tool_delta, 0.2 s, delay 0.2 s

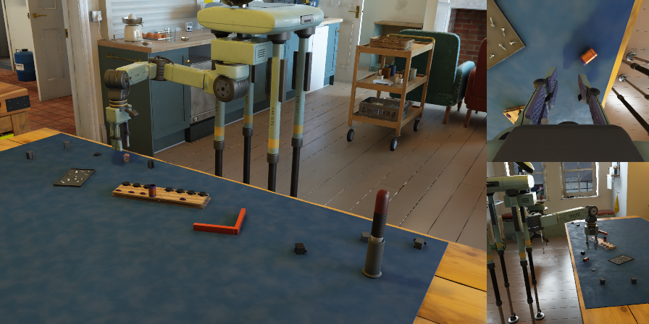R -445 617 1704, 0 100 0, 51 0 86, 37. Base. Camera 707, 1 37 93, 100 -2 0

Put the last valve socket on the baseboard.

R596517498500501428500
